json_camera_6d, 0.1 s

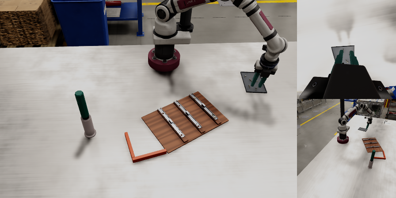R 496 -68 1144, 4 56 83, -97 -17 16, 21. Camera 1591, 0 -70 -72
{"arm": {"position": [0.496, -0.068, 1.144], "rotation": [-0.226, 0.814, -0.535, -0.973, -0.166, 0.159], "gripper": 0.021}}

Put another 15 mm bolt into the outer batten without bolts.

{"arm": {"position": [0.513, -0.069, 1.168], "rotation": [-0.243, 0.824, -0.512, -0.969, -0.179, 0.172], "gripper": 0.021}}
